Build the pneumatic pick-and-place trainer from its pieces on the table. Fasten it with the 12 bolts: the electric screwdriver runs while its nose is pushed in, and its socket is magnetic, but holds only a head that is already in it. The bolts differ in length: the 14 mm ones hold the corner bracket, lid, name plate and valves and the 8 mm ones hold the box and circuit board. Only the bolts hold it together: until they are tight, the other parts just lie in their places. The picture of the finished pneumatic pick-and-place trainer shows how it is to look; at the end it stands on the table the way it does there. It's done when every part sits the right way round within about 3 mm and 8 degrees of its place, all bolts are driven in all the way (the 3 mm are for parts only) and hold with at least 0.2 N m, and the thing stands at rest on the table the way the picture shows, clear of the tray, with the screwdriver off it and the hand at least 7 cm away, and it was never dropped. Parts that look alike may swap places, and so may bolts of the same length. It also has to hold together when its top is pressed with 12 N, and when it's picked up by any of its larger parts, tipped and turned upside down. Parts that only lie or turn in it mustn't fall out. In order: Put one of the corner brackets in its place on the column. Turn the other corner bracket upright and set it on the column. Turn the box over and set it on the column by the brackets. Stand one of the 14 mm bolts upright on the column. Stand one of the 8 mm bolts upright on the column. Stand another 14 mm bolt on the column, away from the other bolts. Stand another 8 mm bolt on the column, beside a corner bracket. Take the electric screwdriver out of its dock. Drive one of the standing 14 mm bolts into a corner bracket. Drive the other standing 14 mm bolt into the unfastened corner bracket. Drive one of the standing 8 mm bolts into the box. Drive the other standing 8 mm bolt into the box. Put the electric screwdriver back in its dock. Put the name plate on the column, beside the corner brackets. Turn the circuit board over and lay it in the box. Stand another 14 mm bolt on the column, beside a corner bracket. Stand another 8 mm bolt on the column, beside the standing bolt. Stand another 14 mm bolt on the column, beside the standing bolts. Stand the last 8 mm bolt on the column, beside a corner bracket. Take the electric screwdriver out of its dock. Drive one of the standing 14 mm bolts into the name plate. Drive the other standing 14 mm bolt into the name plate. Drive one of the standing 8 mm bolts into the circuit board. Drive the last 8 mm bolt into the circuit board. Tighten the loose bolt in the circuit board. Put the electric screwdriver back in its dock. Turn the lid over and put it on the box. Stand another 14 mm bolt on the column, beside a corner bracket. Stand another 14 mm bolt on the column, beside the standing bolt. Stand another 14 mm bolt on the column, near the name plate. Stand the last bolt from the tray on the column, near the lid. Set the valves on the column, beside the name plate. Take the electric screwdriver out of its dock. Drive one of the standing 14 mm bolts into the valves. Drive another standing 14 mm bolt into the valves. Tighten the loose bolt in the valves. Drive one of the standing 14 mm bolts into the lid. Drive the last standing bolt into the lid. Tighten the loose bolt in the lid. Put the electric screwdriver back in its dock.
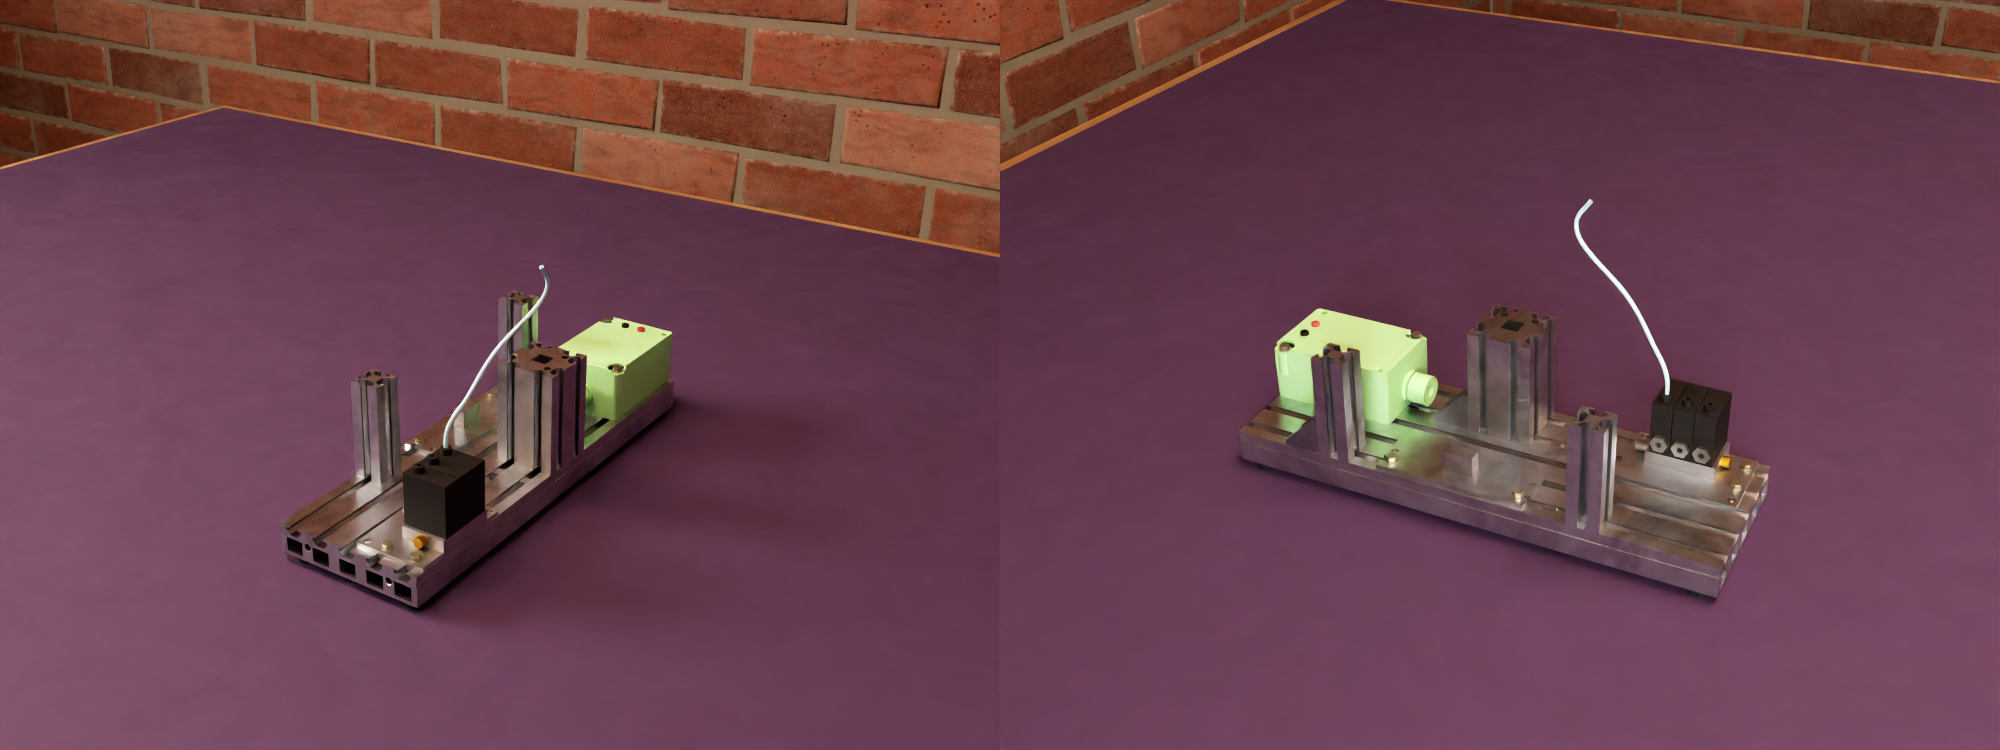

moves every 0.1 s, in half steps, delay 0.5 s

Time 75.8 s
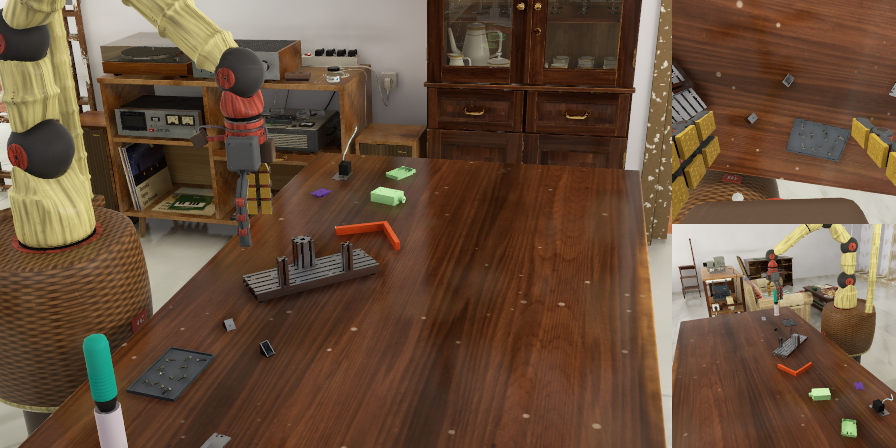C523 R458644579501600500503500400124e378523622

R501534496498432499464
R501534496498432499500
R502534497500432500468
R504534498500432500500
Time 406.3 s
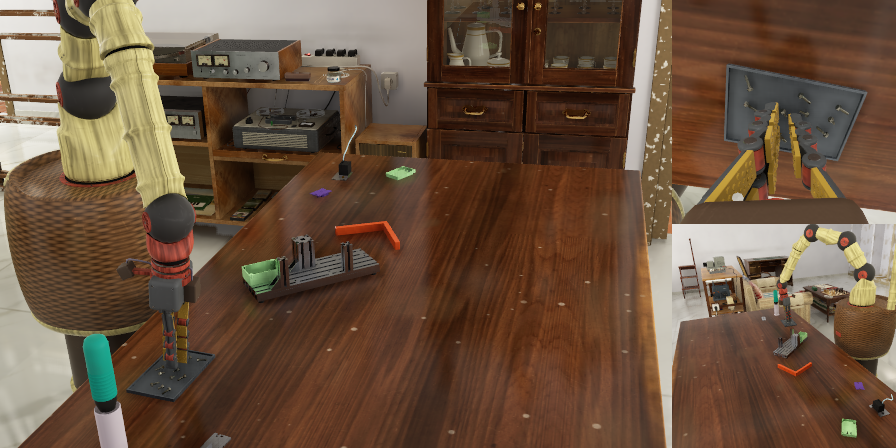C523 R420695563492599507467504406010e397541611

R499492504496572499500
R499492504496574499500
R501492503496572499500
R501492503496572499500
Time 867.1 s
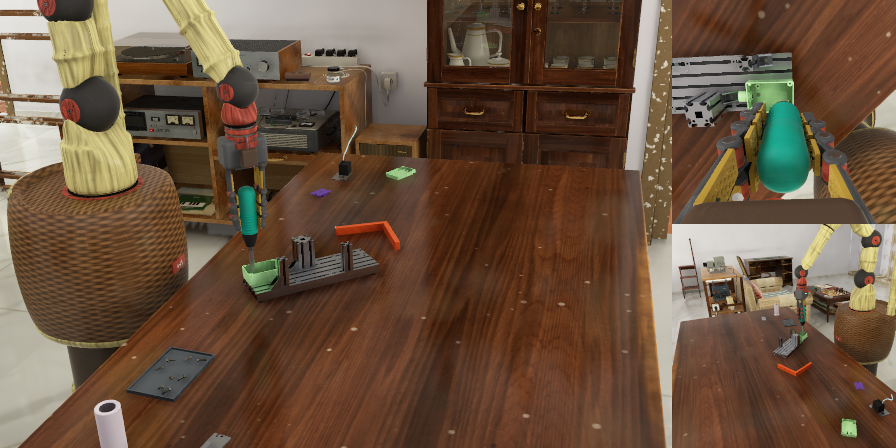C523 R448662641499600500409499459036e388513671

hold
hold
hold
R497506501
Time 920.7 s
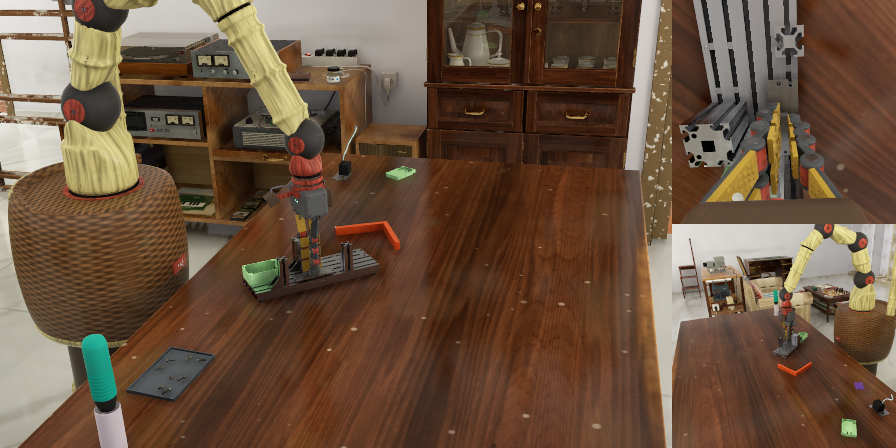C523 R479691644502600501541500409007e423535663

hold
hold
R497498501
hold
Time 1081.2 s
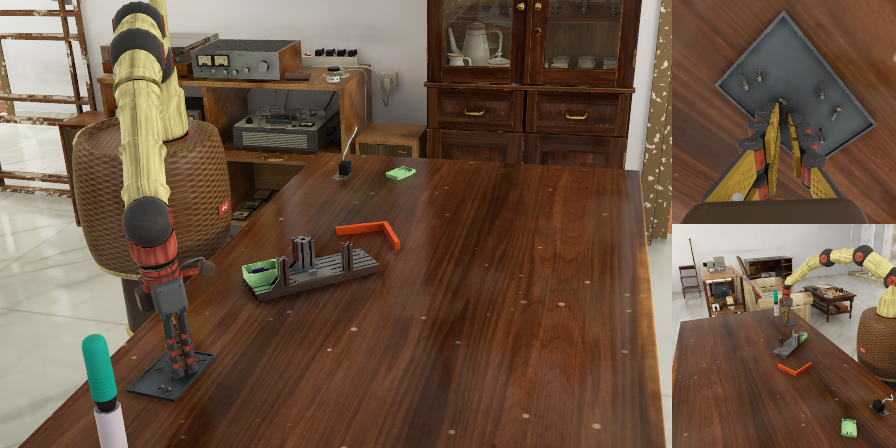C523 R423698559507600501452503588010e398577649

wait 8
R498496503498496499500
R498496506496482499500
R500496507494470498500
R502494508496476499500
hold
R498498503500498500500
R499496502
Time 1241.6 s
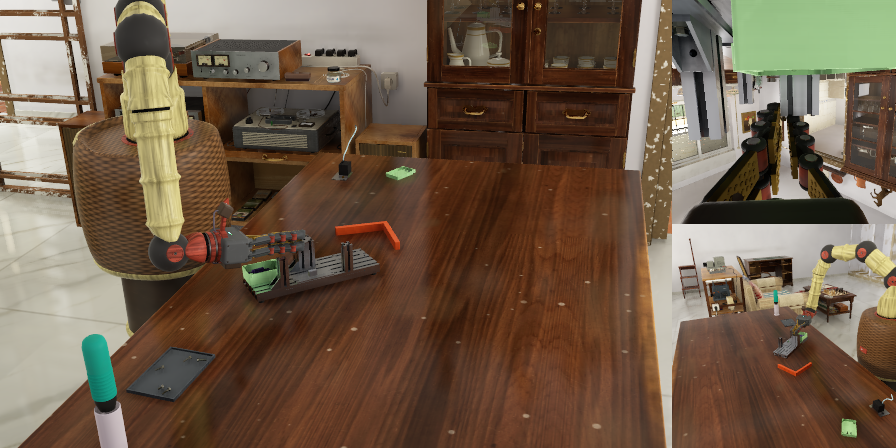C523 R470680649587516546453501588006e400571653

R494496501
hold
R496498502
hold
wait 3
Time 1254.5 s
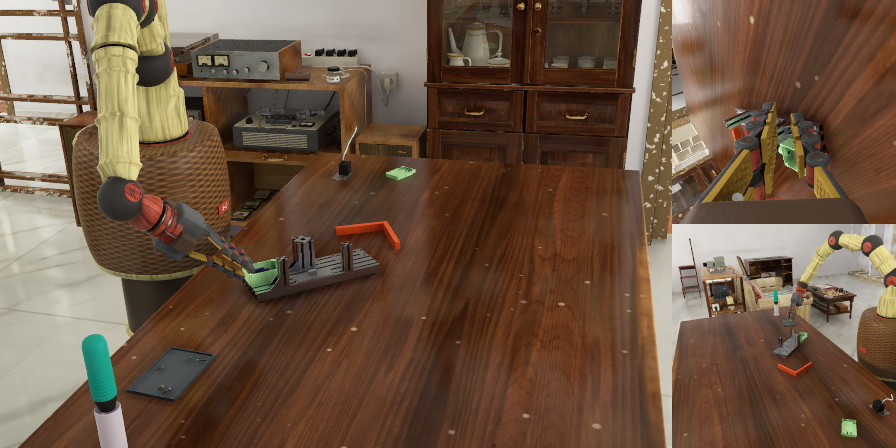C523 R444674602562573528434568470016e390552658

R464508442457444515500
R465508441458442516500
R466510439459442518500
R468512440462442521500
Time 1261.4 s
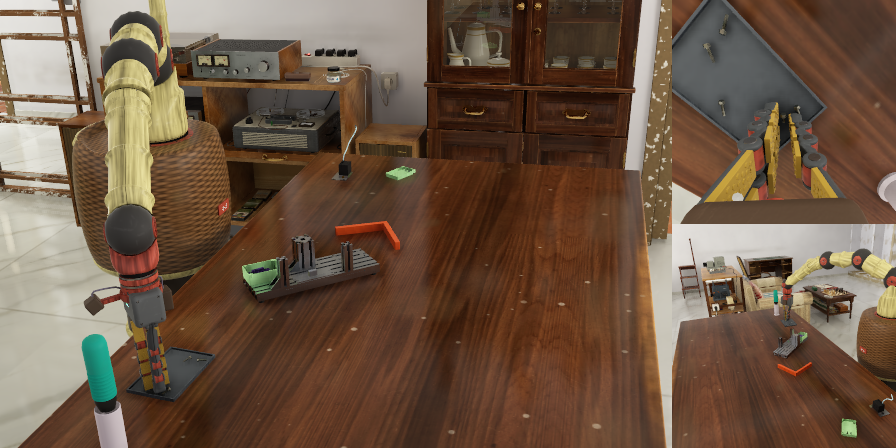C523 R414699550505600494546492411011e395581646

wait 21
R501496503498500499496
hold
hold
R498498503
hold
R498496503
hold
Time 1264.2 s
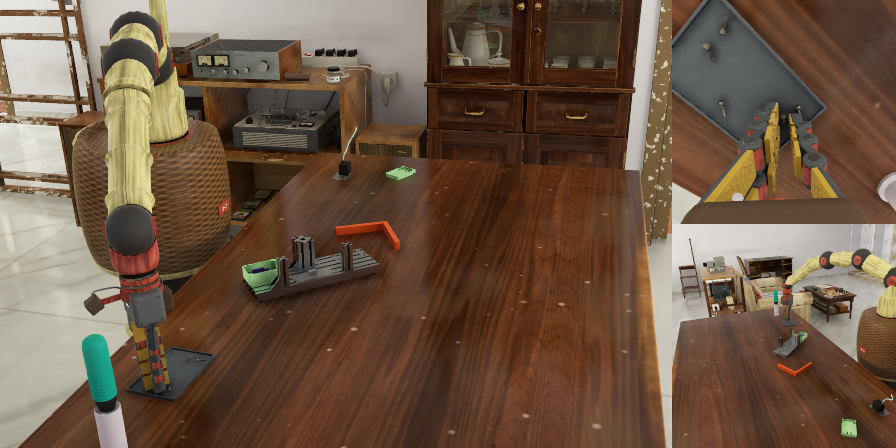C523 R414699550505600493545491411011e395581646

hold
R498496503500500500497
hold
hold
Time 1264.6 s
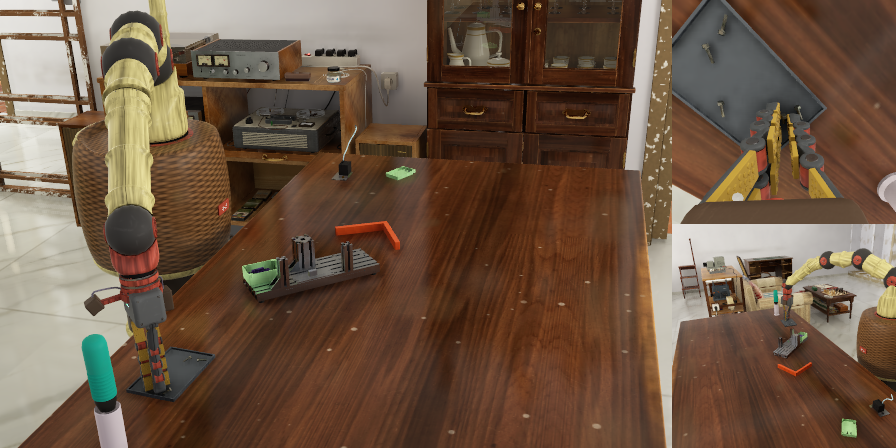C523 R414699550505600493545492411007e395581646

hold
hold
hold
hold
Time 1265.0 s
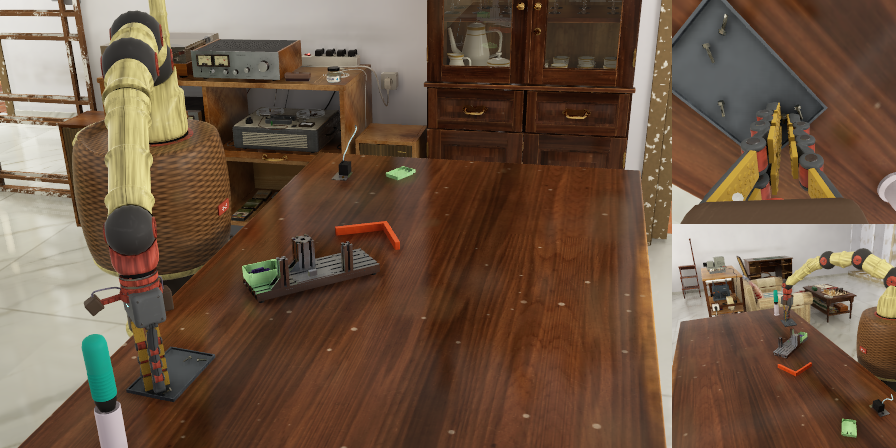C523 R414699550505600493546492411006e395581646

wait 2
R498490506
R496482509
R494482513
R494494513
R496504509
R498502506
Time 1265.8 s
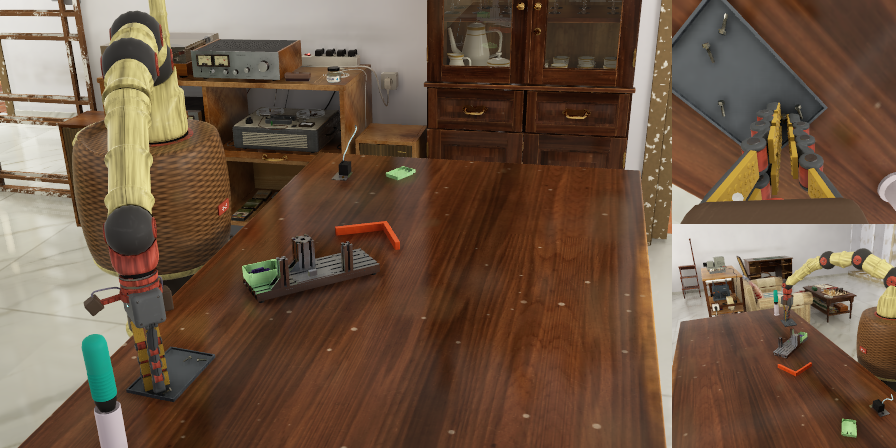C523 R414699551505600494545492411006e395580646

hold
hold
hold
hold
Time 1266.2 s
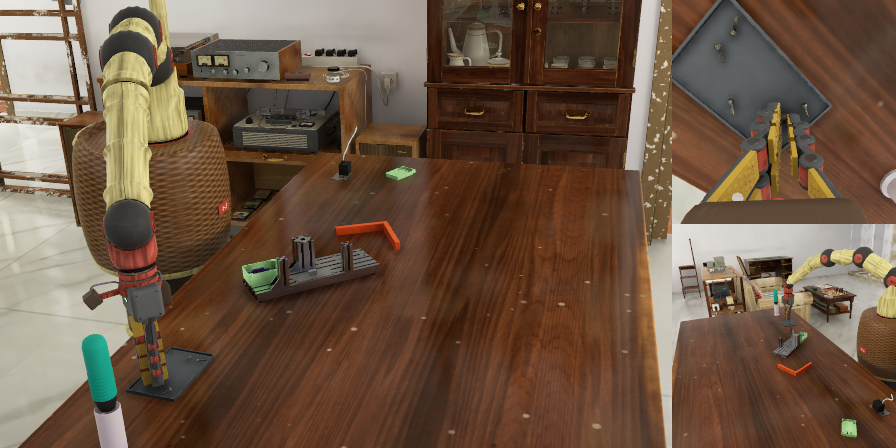C523 R413698552505600493546492411006e395578647

hold
hold
R498498503
R498500503
R498502503
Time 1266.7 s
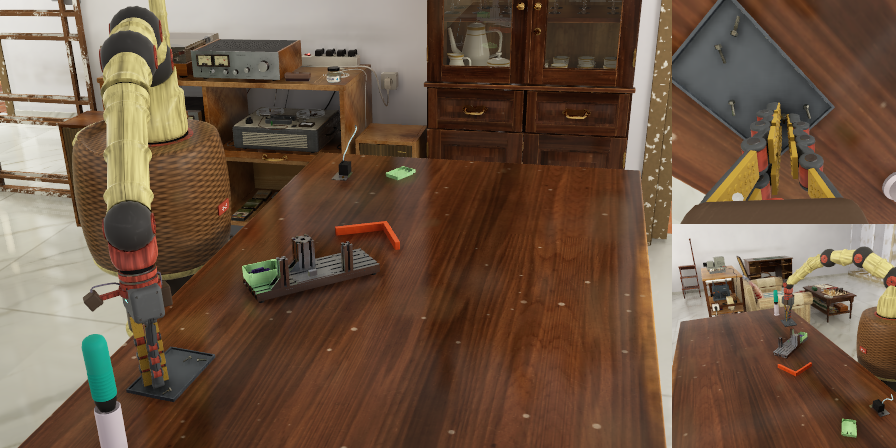C523 R413698553505600493545492411006e395578647

hold
R498498503
hold
hold
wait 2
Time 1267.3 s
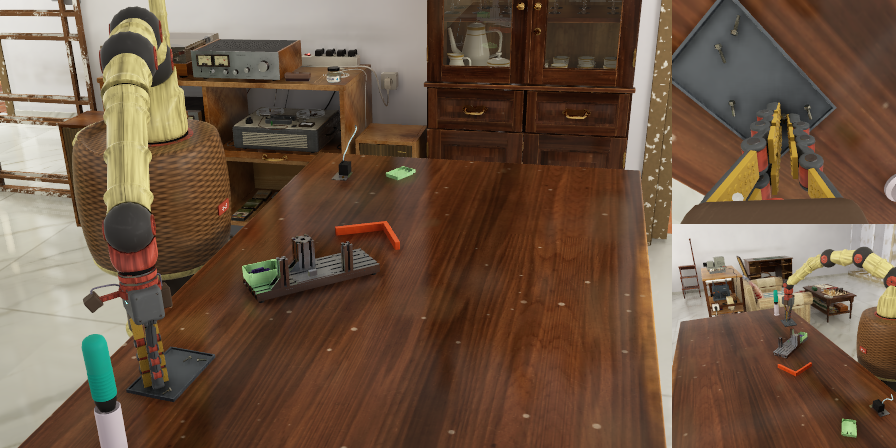C523 R413699553505600493545492411006e394578647

hold
hold
hold
hold
R499498502500500500504
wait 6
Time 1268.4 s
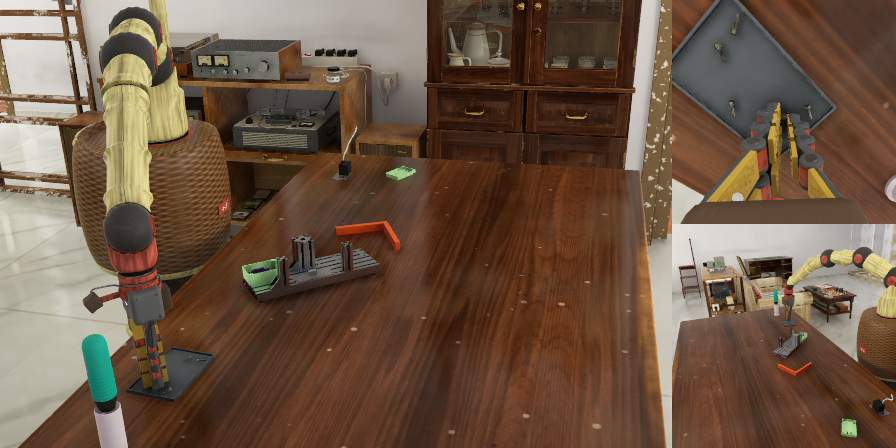C523 R413699553505600494545492411006e394578647

hold
hold
hold
hold
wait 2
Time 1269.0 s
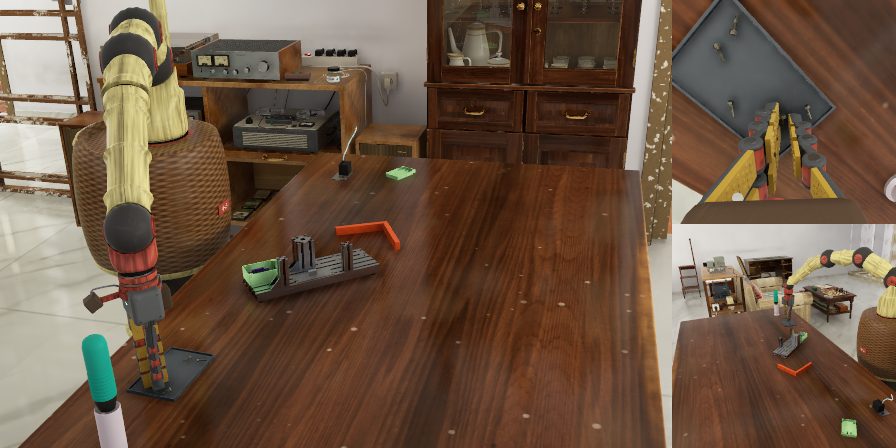C523 R413699552505600493545492411010e394579647

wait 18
R499494504500502500500
R499484504500510500500
R501478503501524498500
R502476501502546497500
R499486504504564498500
R501490503504572498500
R501492503505574496500
R501492503503574495500
R499492504502574497500
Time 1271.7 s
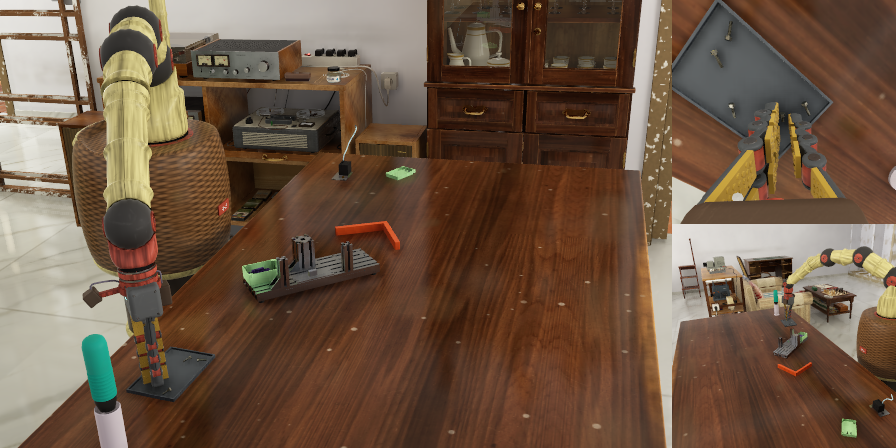C523 R413696553505600494529492405010e395577647

R499492504504574498500
R499492504504574498500
R499492504504574498500
R499492504502574497500
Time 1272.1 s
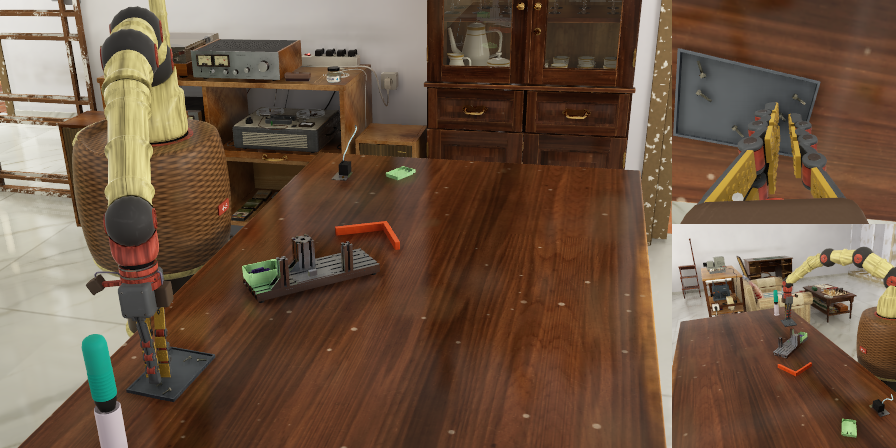C523 R414695552504600494478496403010e395577647

R499492504502574497500
R499492504503574499500
R501488503503574499500
R501488503503572499500
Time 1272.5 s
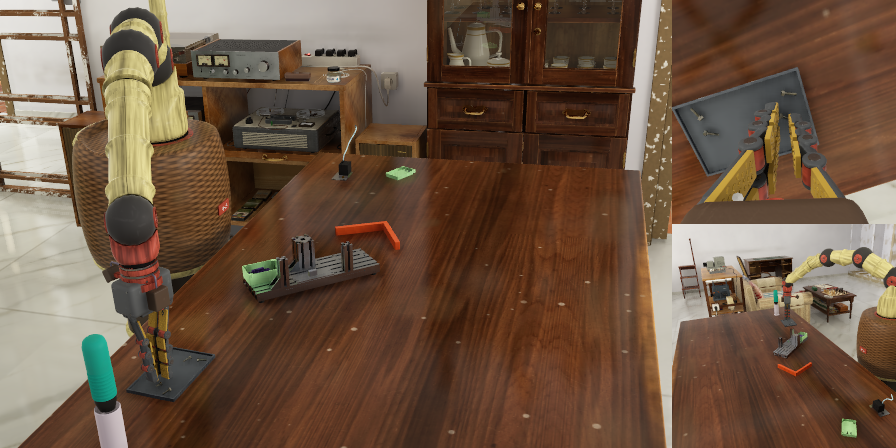C523 R415695552503600495431499427010e395577647

R499488504502574497500
R499490504501574498500
R499492504503574499500
R501492506503574499500
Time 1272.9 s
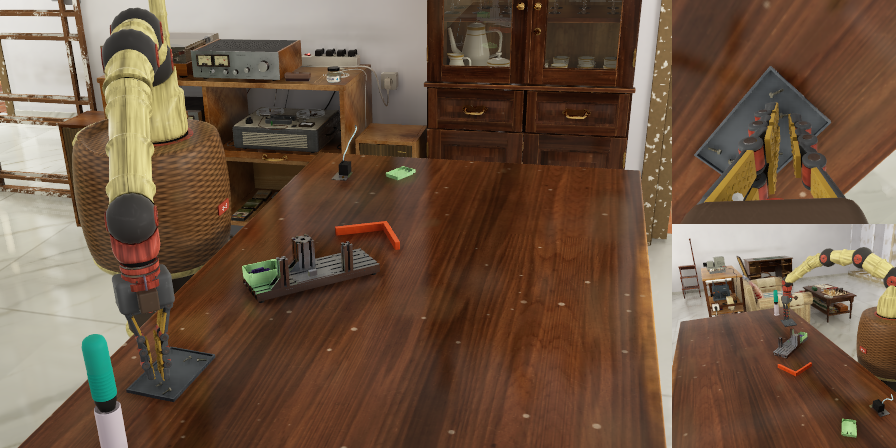C523 R415694552502600496404500472010e396577647

R502492504503574499500
R501490503503574499500
R501490503502574501500
R501490503500570500500
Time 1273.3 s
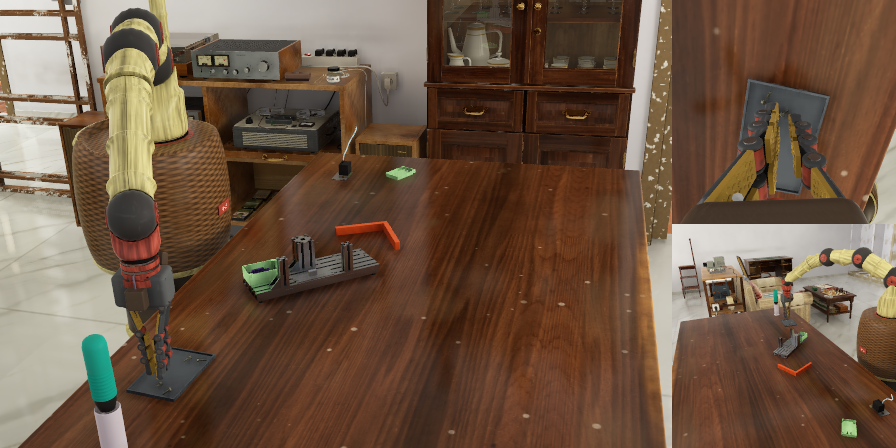C523 R415692551501600497403501524010e396577647

R505488503500560500500
R506494506500546500500
R504508505500524500500
R499520504
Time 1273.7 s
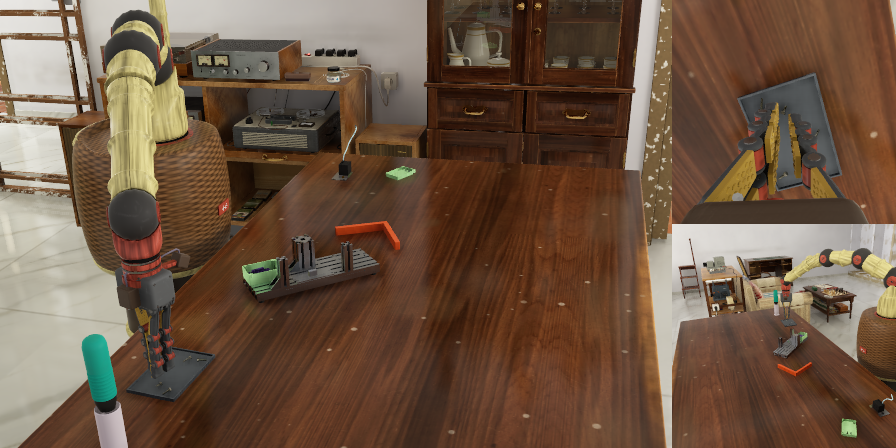C523 R415691551500600499428500570010e396577646

R498524503
R496516502
R498506503
hold
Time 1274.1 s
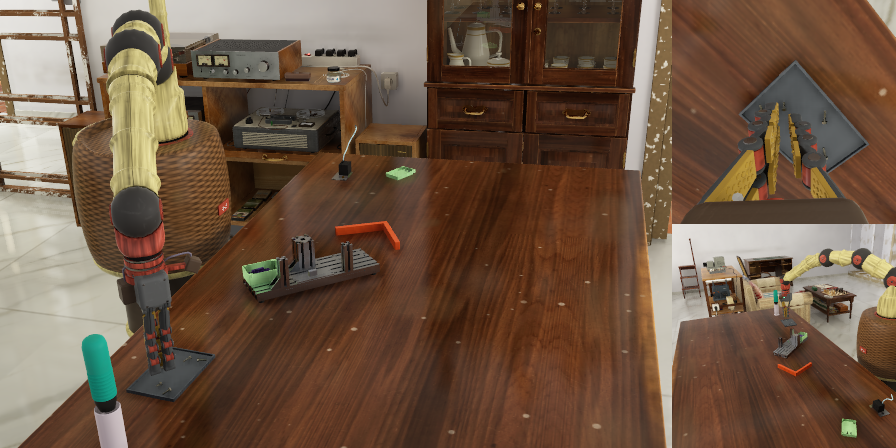C523 R416691551499600500455500589010e397578646

hold
hold
hold
hold
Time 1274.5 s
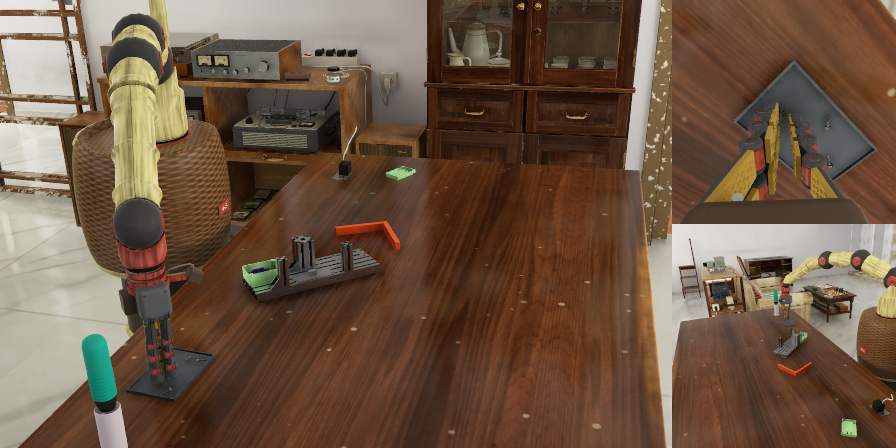C523 R415696551499600500455500589010e397581646

R498496503
hold
hold
hold
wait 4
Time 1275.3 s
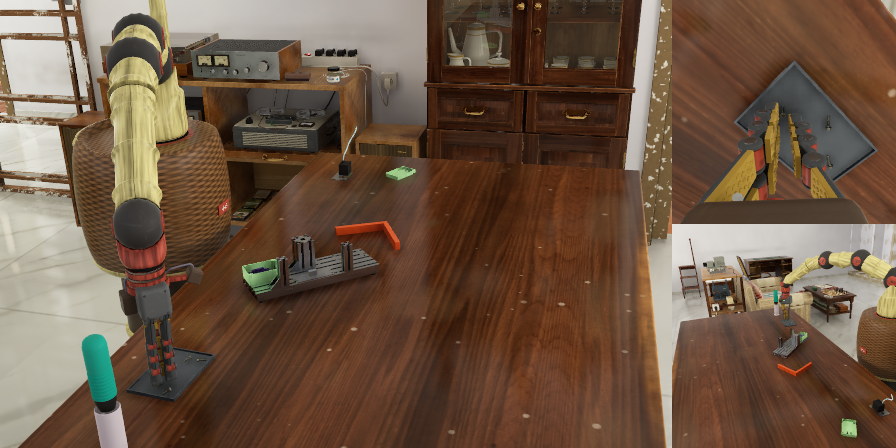C523 R415696551499600500455500589010e397580646

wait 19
R501498503500502500500
R501504503500506500500
R502504504
hold
R499496504
hold
hold
hold
hold
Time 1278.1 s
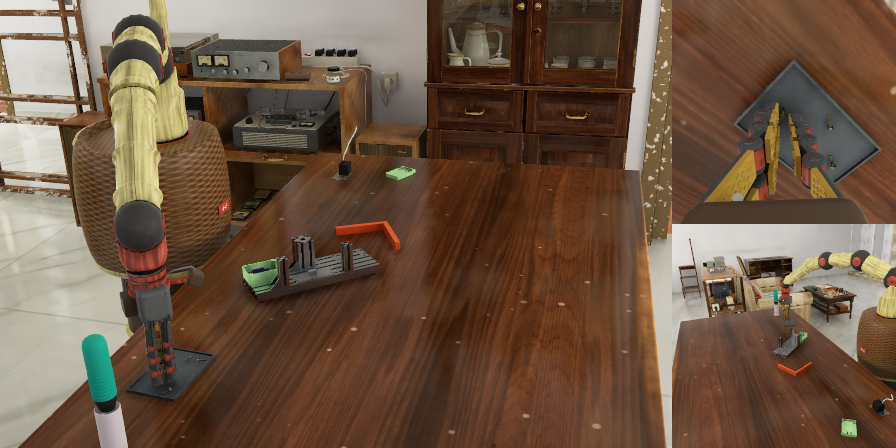C523 R416697551499600500457500590010e397582646

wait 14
R498498503
R499502504
R499506504
R501506503
R501504503
R501502503
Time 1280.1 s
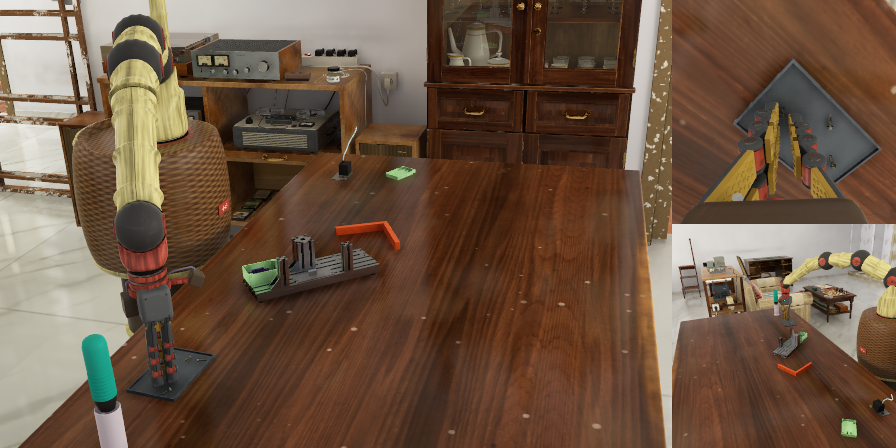C523 R416697551499600500457500590010e397582646

hold
R498496503
hold
hold
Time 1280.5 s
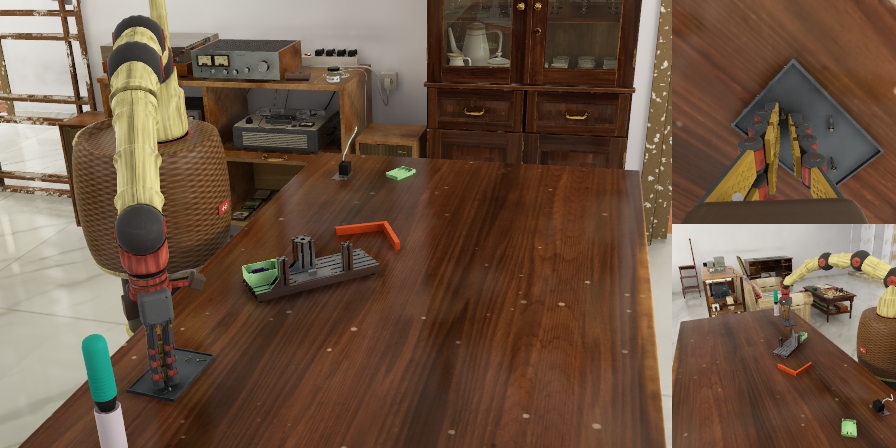C523 R416699551499600500457500590010e398583645

hold
hold
hold
hold
hold
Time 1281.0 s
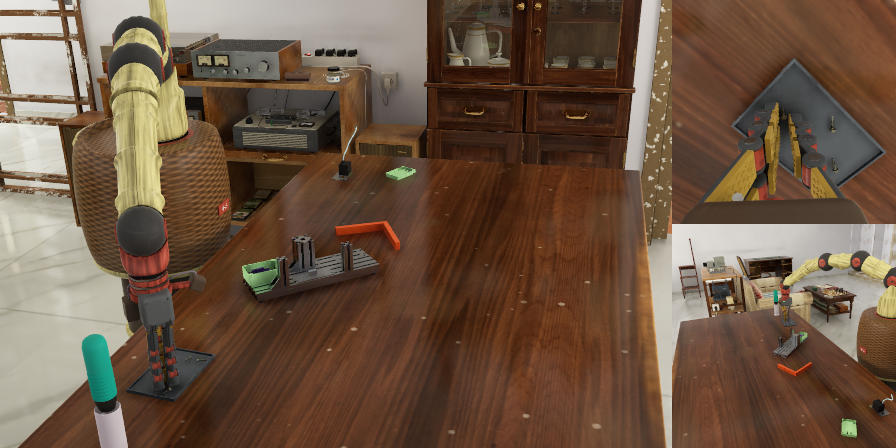C523 R416699551499600500457500590010e398583645

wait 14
R499496504500500500495
R499496504500500500495
R501496503500500500495
R499496502500500500504
hold
hold
R499496504500500500506
hold
hold
hold
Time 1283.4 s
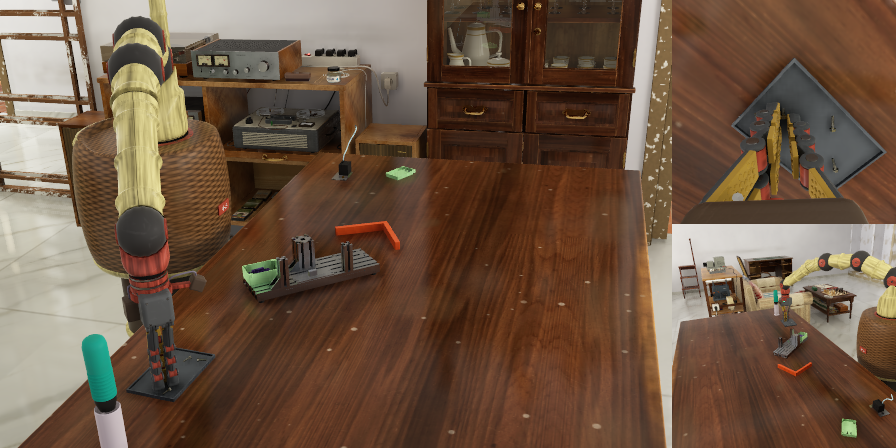C523 R416699551499600500457499590007e398583645

hold
hold
hold
hold
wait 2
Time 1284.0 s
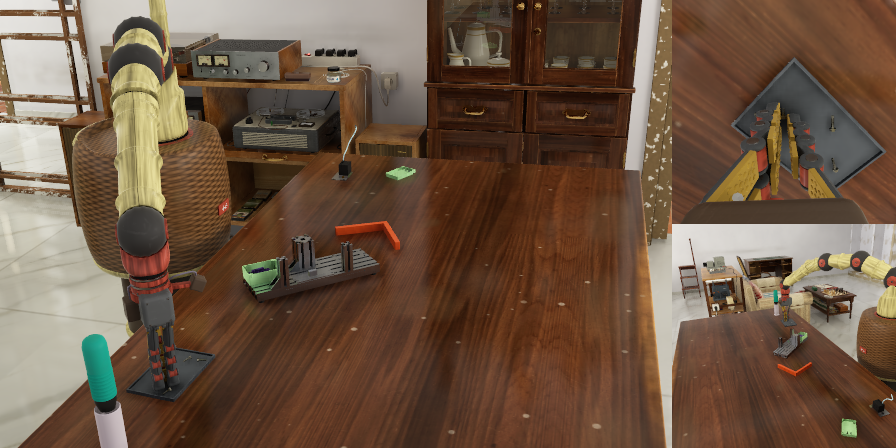C523 R416699551499600500457499590007e398583645

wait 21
R498482503
R495460504
R511442517503500492500
R533438541509500479500
R553440561517500468500
R565444572523498458500
R573454577529498449500
R579462581529498445500
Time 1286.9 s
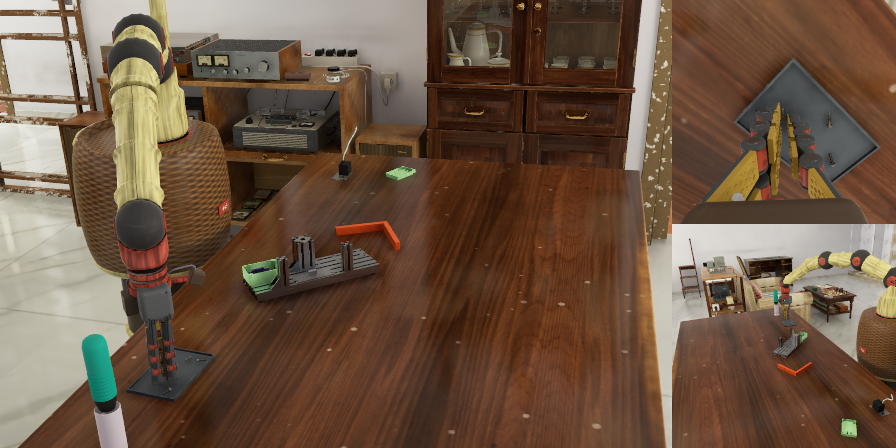C523 R417693552501600501457500590007e397578646

R579466581529498445500
R575468583526498446500
R574468585526498446500
R572470586528498444500
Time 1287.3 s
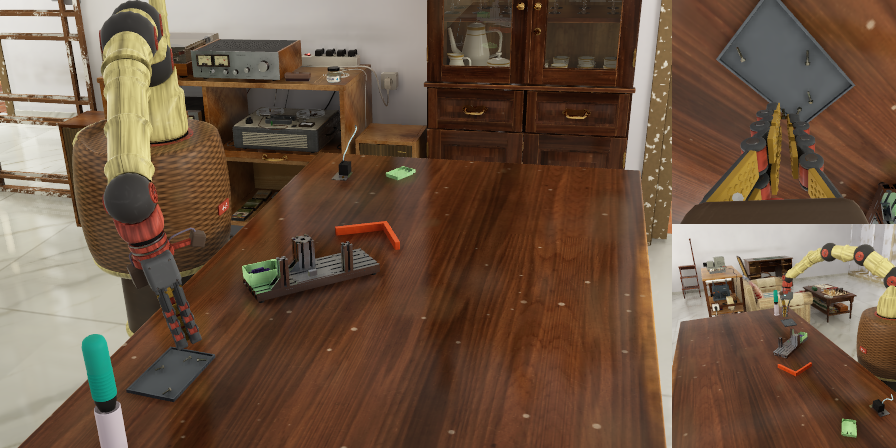C523 R429683565527595514457499590007e394568649

R571474588529498445500
R568478586529498445500
R566482589527498448500
R561484593524498453500
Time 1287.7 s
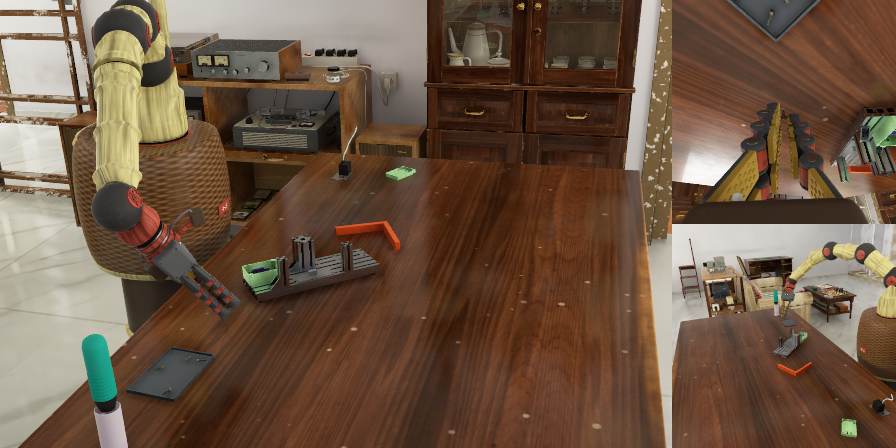C523 R445677581558576530455499589007e391567650

R552492592517498468500
R542502585508500484500
R524508566502500494500
R505510544
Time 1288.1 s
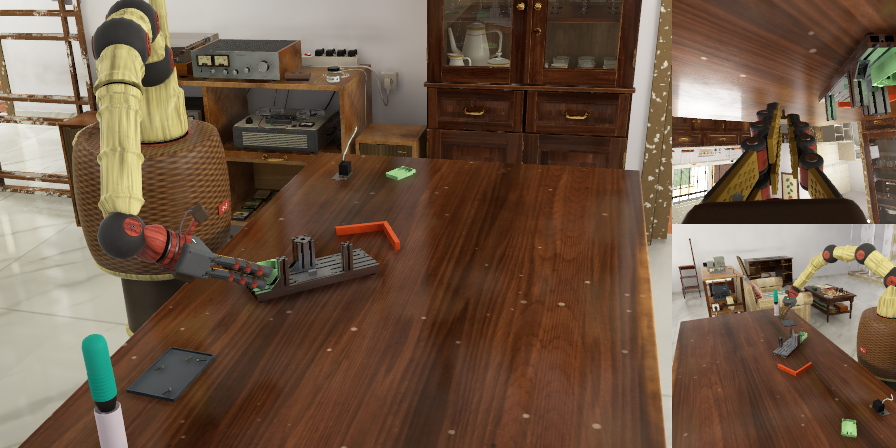C523 R459673599580543542454499589007e392574649

R492508519
R494502506
hold
hold
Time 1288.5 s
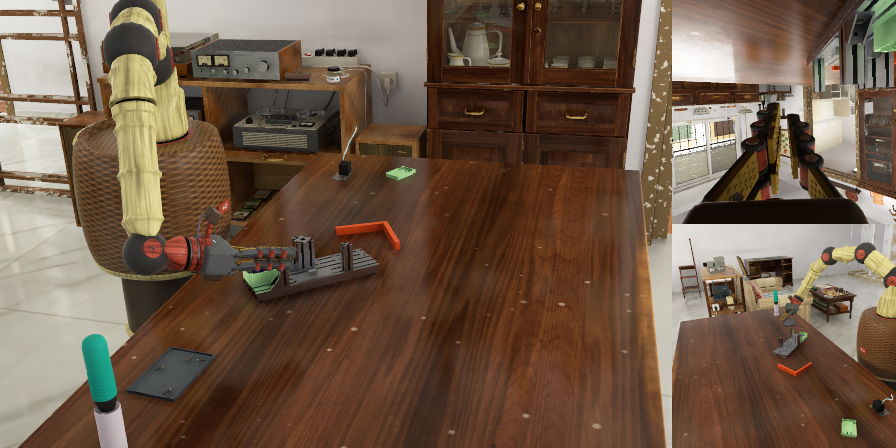C523 R468673615585528545454499589007e396573651

R499496504
hold
hold
hold
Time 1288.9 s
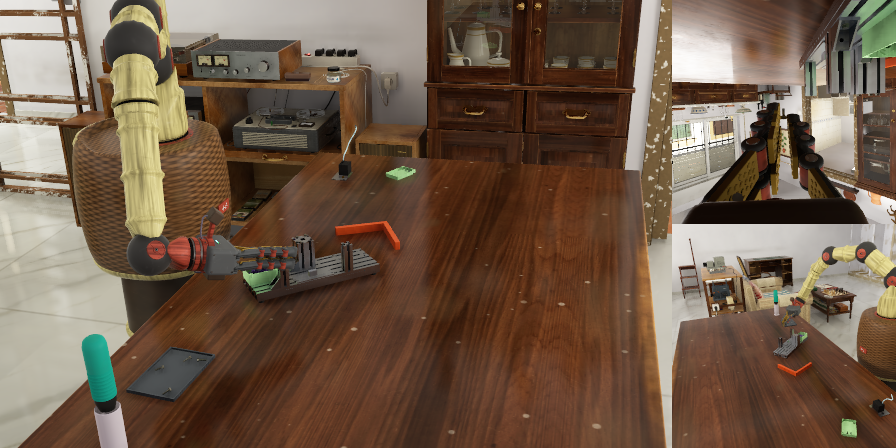C523 R468675617585528545453499588007e396574652

hold
hold
hold
hold
hold
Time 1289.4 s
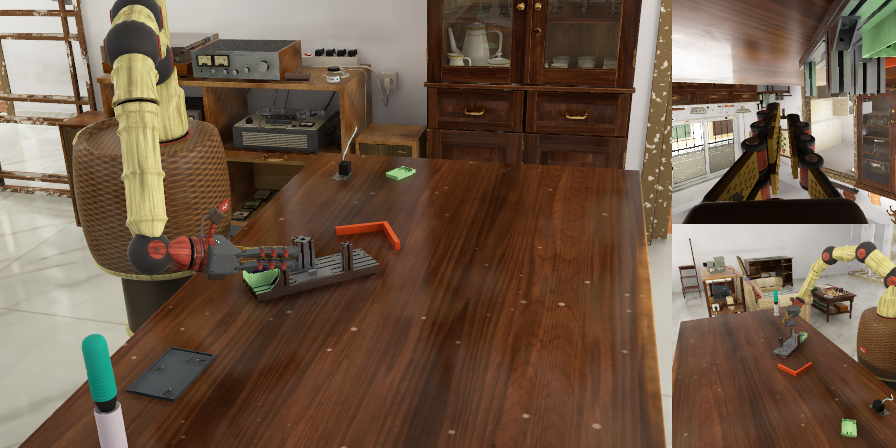C523 R468675617585528545453499588007e396574652

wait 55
R497496505
R492498519
R485498533
R479496546498500499500
R477496549497498498500
R481504540
R487510527
R494508513
hold
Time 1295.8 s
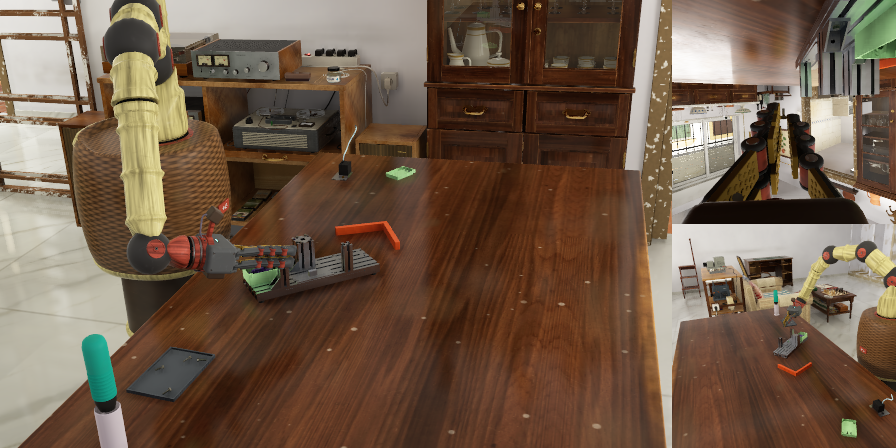C523 R466675621585528545454499589007e394571653

R498496503
R498496503
hold
hold
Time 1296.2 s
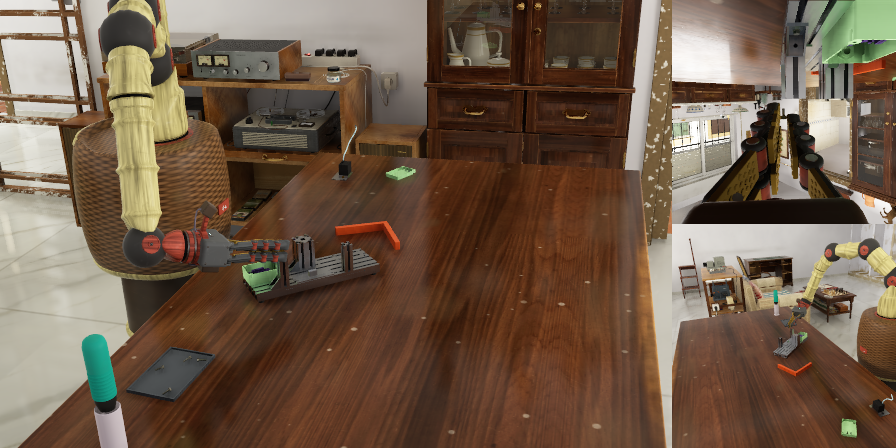C523 R462677629585528545453501588007e393570654

hold
hold
hold
hold
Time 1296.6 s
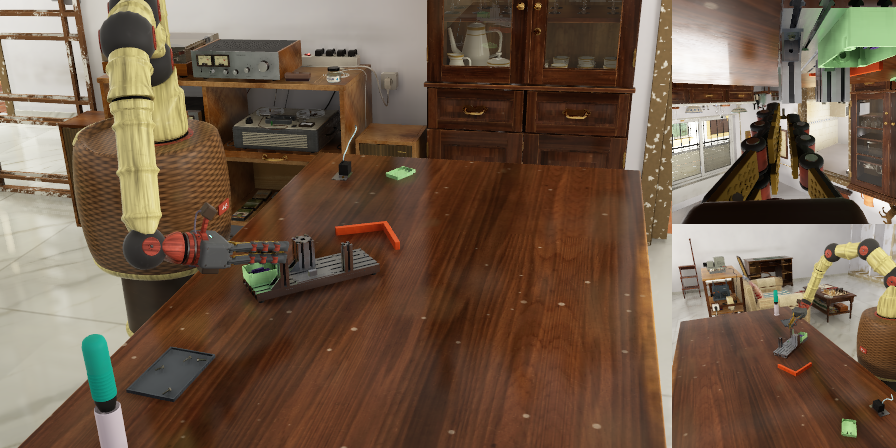C523 R462677629585528545453501588007e393570654

hold
R498498503
R498502503
R498502503
R498502503
R499500502
R499500502
R499502502
R498502503
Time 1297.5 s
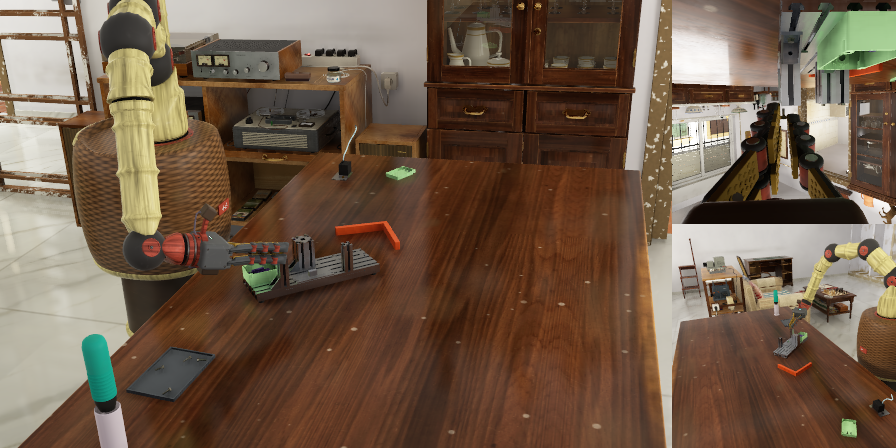C523 R462678629585528545453501588007e393570654

R498502503
R498498503
R498498503
R497498501
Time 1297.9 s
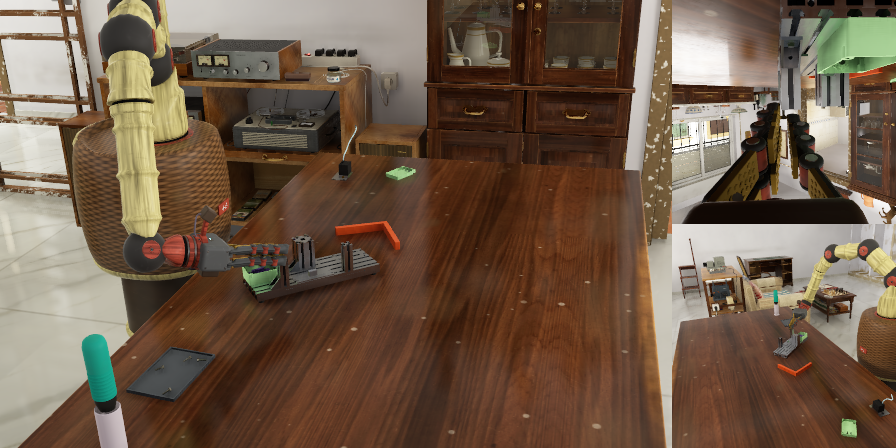C523 R462679629585528545453501588007e393571654

R497500501
R499500502
hold
R499496502
hold
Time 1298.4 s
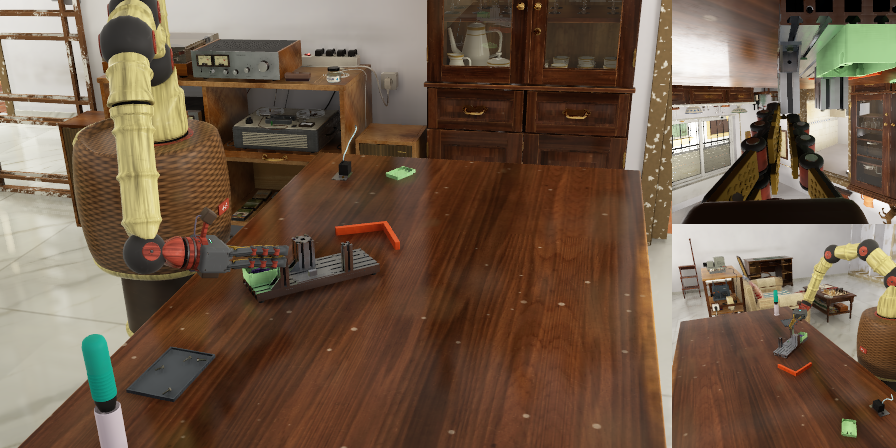C523 R462680629585528545453501588007e393572653

hold
hold
hold
hold
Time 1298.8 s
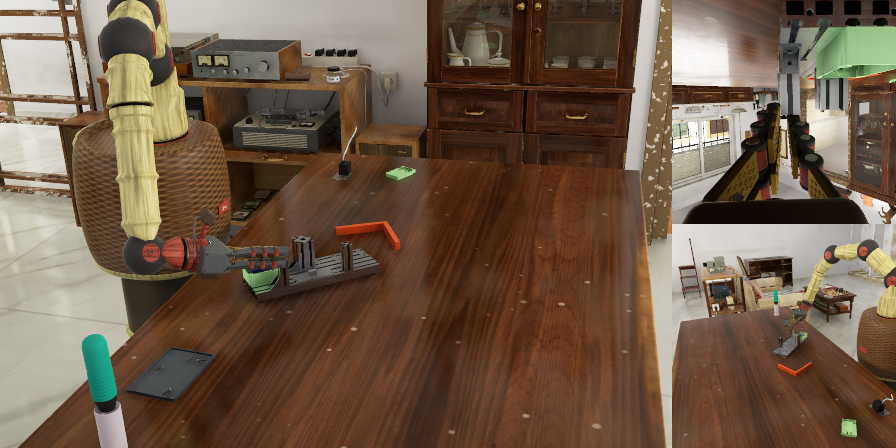C523 R462680629585527545453501588007e393572653

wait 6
R496498502
hold
hold
hold
hold
hold
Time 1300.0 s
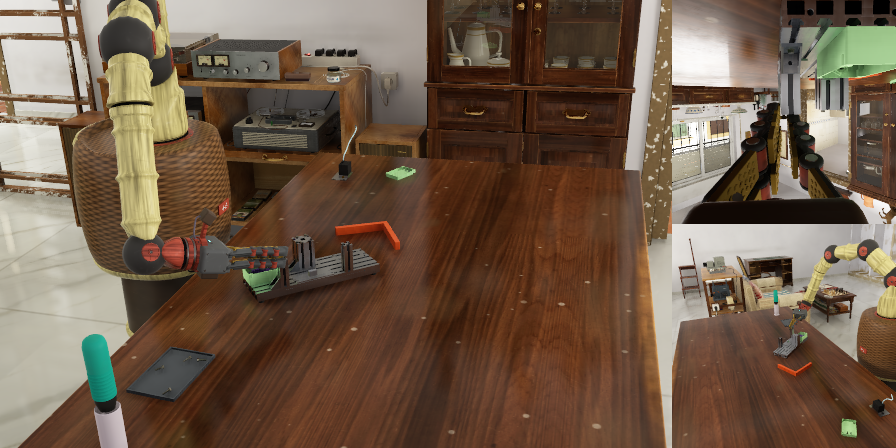C523 R462680629585528545453501588007e393572653

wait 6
R496498502
R496498502499500502514
R494498501499500502506
R496498502
hold
hold
hold
hold
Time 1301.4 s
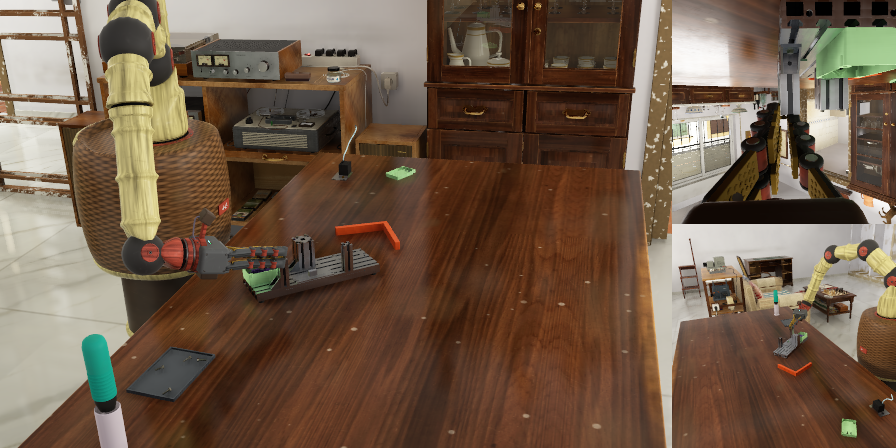C523 R461680629585528545453501588007e393572653

hold
hold
hold
hold
